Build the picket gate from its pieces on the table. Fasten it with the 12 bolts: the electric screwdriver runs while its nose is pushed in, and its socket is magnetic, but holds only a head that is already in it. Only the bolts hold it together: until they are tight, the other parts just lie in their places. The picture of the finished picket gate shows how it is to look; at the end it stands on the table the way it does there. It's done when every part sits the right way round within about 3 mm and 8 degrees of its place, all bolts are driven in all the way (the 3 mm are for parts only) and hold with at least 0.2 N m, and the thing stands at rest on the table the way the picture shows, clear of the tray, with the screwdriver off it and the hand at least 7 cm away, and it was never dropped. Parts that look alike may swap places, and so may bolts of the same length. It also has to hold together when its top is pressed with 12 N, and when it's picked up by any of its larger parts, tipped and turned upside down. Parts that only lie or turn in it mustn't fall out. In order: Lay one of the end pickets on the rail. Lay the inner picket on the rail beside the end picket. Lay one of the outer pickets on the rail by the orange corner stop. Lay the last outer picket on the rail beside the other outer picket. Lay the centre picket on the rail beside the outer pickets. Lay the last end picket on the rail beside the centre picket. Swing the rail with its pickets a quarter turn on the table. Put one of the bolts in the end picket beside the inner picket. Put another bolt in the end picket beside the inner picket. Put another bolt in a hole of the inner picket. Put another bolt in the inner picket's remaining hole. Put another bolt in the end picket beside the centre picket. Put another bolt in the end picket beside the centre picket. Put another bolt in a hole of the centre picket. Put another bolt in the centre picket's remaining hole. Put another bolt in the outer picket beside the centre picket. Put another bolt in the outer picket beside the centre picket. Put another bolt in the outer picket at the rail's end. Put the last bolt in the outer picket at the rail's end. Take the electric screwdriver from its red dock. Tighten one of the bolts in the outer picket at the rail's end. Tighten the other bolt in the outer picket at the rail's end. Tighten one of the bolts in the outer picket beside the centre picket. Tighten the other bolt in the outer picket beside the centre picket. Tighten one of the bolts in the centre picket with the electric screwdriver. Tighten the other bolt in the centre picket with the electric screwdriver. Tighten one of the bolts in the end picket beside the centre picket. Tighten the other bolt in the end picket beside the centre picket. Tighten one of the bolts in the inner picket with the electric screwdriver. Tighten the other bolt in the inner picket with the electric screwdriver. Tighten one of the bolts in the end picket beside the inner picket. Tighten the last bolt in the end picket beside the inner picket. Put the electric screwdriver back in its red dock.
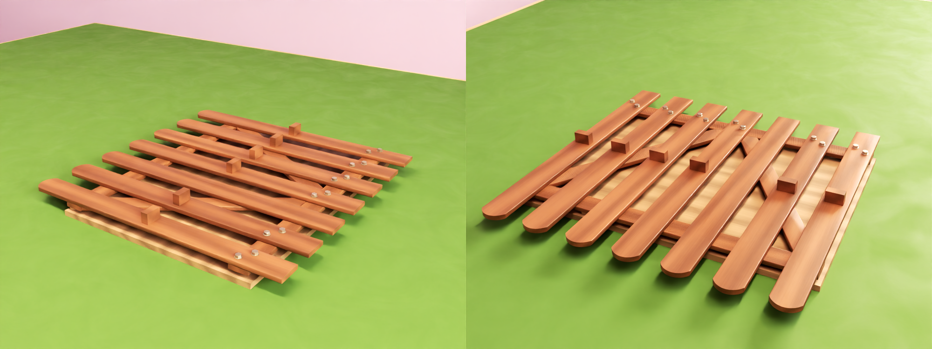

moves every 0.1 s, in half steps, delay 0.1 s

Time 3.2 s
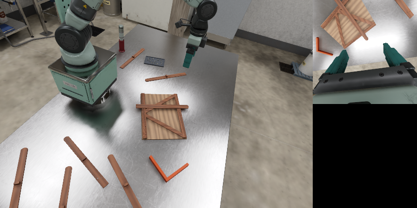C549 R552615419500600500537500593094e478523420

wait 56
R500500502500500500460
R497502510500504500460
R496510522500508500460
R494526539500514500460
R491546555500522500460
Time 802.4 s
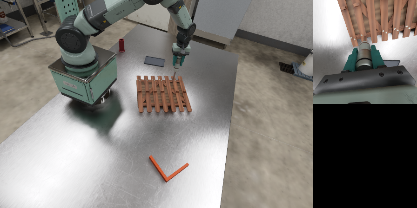C549 R552657470500600501401500490033e502547430

hold
R498510500
hold
hold
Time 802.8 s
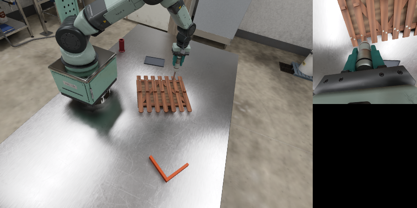C549 R552658470500600501401500490033e502547430

hold
hold
hold
hold
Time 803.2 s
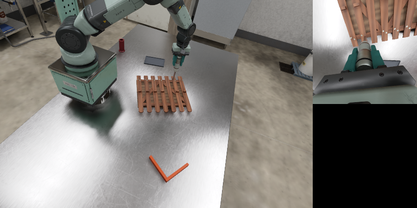C549 R552658470500600501401500490033e502547430

R498510498
hold
hold
hold
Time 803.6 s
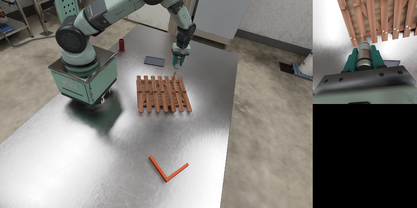C549 R552658470500600501401500490033e502547430

hold
hold
R500510500
hold
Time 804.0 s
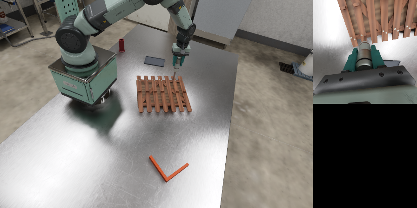C549 R552658470500600501401500490033e502547430

hold
hold
hold
hold
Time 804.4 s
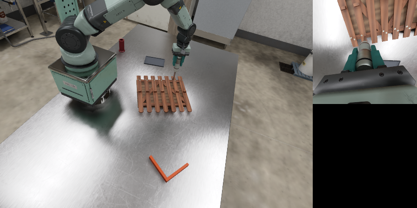C549 R552658470500600501401500490033e503548430

hold
hold
R498510498
hold
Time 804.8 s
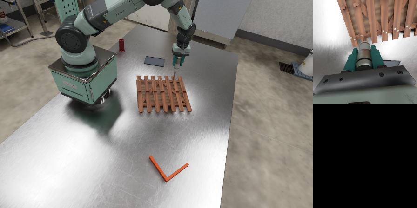C549 R552658470500600501401500490033e503548430

hold
hold
hold
hold
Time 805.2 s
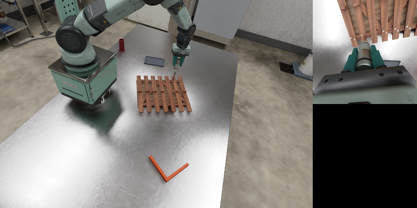C549 R552658470500600501401500490033e503548430

hold
hold
hold
hold
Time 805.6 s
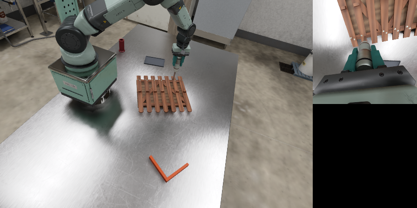C549 R552658470500600501401500490033e503548430

hold
R498510500
hold
hold
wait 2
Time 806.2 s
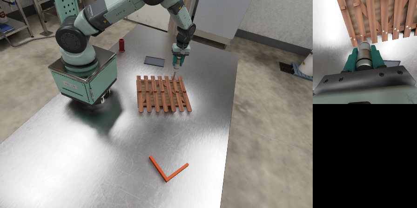C549 R552658470500600501401500490033e503548430

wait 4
Re501502508
hold
hold
hold
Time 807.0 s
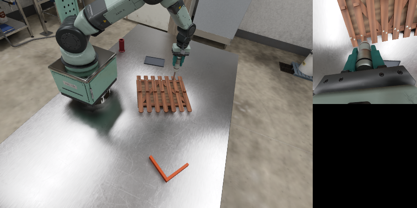C549 R552658470500600501401500490033e502547431

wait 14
R500508498
R500502498
R499498494504500500500
R499500490508500499500
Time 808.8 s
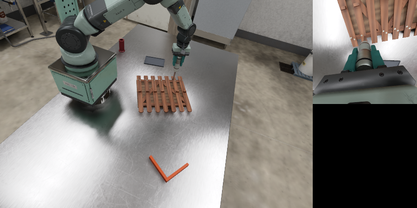C549 R552658470500600501401500490033e502547431

R502502482514500501500
R504504476520500502500
R503506470524500504500
R503506470524500502500
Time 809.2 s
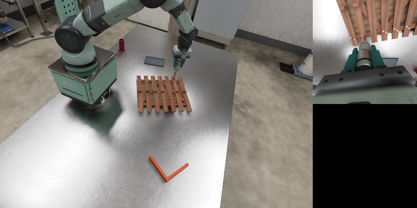C549 R552658466499599514401500490033e503547422

R501508470524500504500
R501510470524500504500
R501510470524500502500
R501512472522500504500
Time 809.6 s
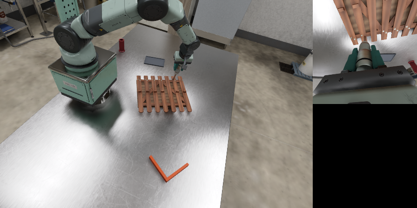C549 R553659460497594533401500489033e504551405

R504510476519500504500
R502508482512500503500
R501504488508500501500
R499498494
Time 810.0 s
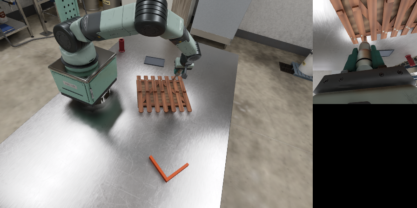C549 R554660455495589546401500489033e504559391

R500492498
R500488500
R502486500498500500500
R504486504496500498500
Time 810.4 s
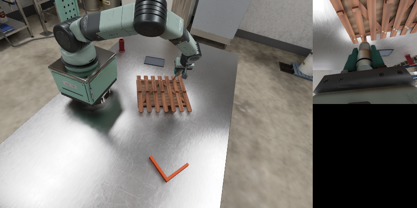C549 R553659455495589546401500489033e503558390

R511486511490500499500
R520482518482500498500
R527476529474500497500
R532474537469500495500
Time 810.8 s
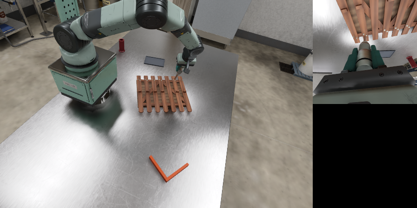C549 R556656457496593537401500489033e504555397

R534474541467500495500
R534478539465500495500
R530482535470500497500
R525490530476500496500
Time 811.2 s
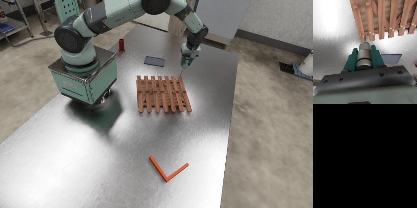C549 R563651466499599513401500489033e505551418

R518496522482500498500
R512498515488500497500
R507498505494500499500
hold
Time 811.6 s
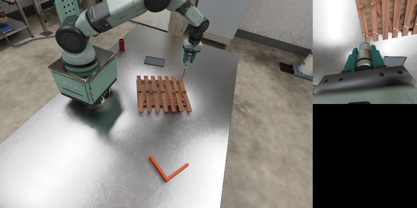C549 R567651470500600502401501489033e506553429

hold
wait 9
R500502500
R502510496
R501518494
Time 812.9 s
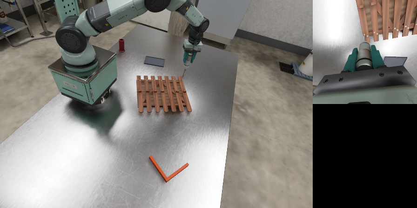C549 R567651470500600501401501489033e506553430

R501522494
R500522498
R500522500
R500522500
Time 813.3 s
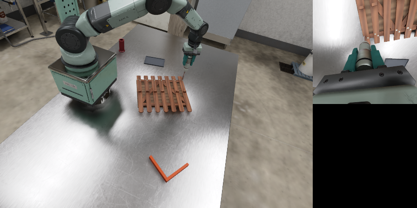C549 R567655469500600501401500489033e507556430

R498520500
R498512500
hold
R496510498
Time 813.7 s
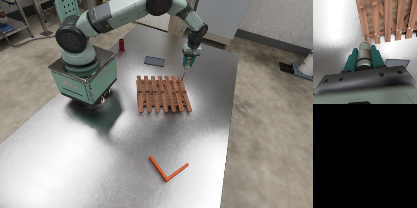C549 R567657469501600501401501489033e508556430

hold
hold
hold
hold
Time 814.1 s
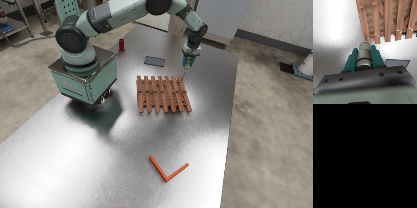C549 R567657469501600501401501489033e508556430

R496512498
hold
hold
hold
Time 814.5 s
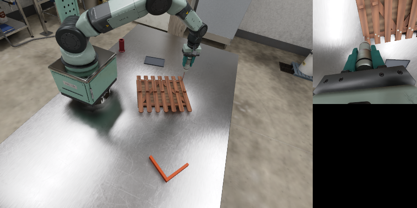C549 R567657469501600502401501489033e508556430

hold
hold
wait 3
R498510498
hold
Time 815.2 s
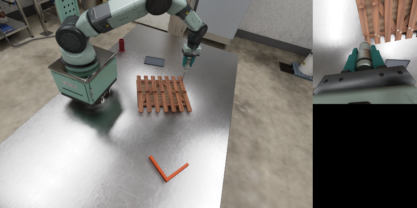C549 R567657469501600502401501489033e508556430

hold
R496512498
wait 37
Re498502518
R498506498
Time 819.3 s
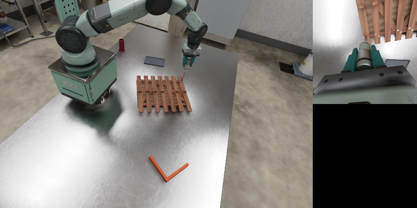C549 R567657469501600502401501489033e508556430

R496496500
R498492498
R496500498
hold
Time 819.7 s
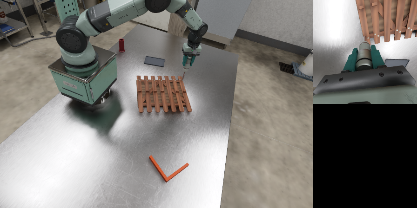C549 R567656469501600502401501489033e507554432

hold
hold
R500498498
R502498498
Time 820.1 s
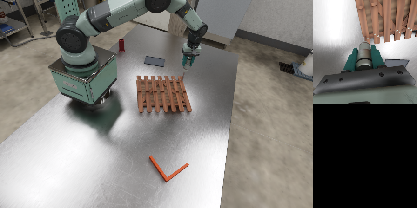C549 R567656469501600502401501489033e507555432

hold
R502500500
R502500502
R500500502
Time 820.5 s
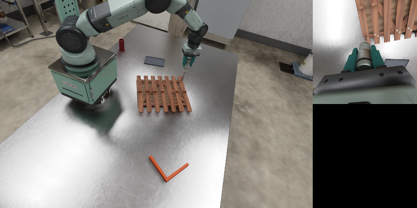C549 R567656469500600502401500489033e507555432

R498500502
hold
R498500500
R498500500
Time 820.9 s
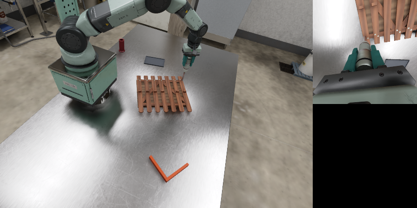C549 R567656469500600501401501489033e507555432

hold
R500500500
hold
hold
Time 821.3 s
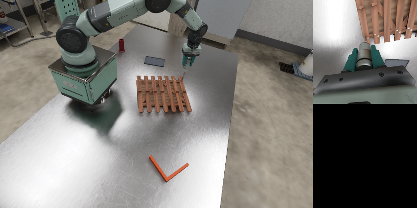C549 R567656469501600501401501489033e507555432

hold
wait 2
R500502500
R502504498
R502508498
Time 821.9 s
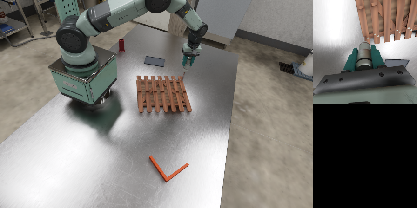C549 R567656469500600501401501489033e507555432

R500510498
hold
R500508500
R500508500
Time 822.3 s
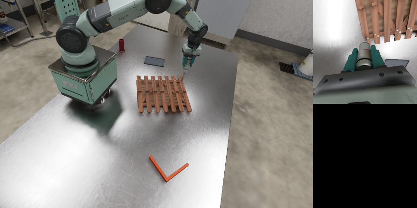C549 R567657469500600502401500489033e507555432

R500510498
R498510498
hold
R498510500
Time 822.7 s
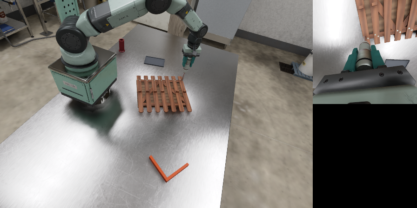C549 R567657469500600502401501489033e507556432

hold
R500510498
R500510498
hold
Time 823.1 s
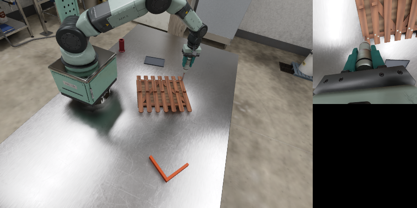C549 R567657469500600502401500489033e507556432

hold
R498512498
hold
hold
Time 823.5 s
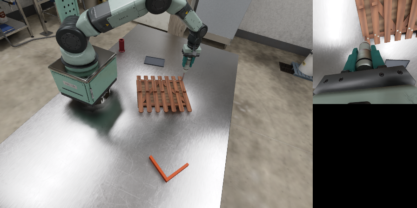C549 R567657469500600502401501489033e507556432

R500510498
hold
hold
hold
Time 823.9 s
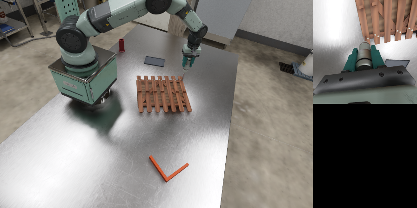C549 R567657469500600502401500489033e507556432

R498512500
hold
hold
R500510498
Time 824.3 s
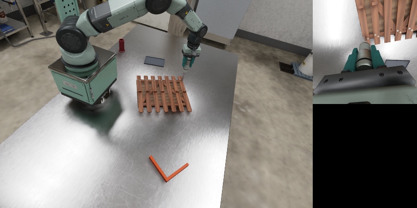C549 R567658469500600501401501489033e507556432

hold
hold
R498512498
hold
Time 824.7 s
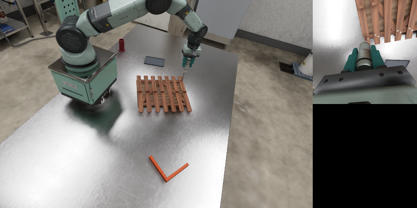C549 R567658469500600502401500489033e507556432

hold
hold
hold
hold
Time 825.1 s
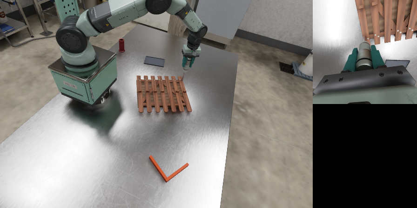C549 R567658469500600502401501489033e507556432

hold
hold
hold
R500512498
